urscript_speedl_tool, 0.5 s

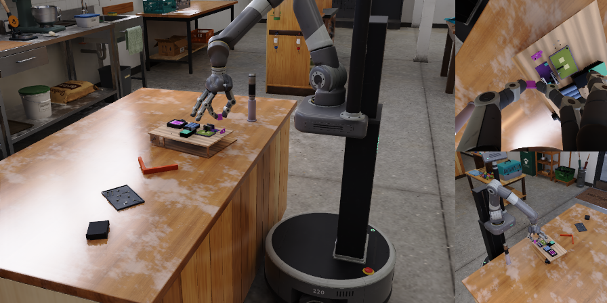R -43 626 1884, 0 100 -1, -92 0 -39, 17, tips 0 -21 176, 30 111 168, 0 19 179, -30 111 167. Base. Camera 751, -1 39 92, 100 2 0

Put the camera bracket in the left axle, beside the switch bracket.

speedl(in_tool([0.098, 0.061, 0.004, 0.01, 0.01, -0.72]), a=5)
rq_move(251)
set_thumb([0.000, 0.000, 0.000])
set_index([0.000, 0.000, 0.000])
set_middle([0.000, 0.000, 0.000])
set_ring([0.000, 0.000, 0.000])
set_base([0.000, 0.000, 0.000])
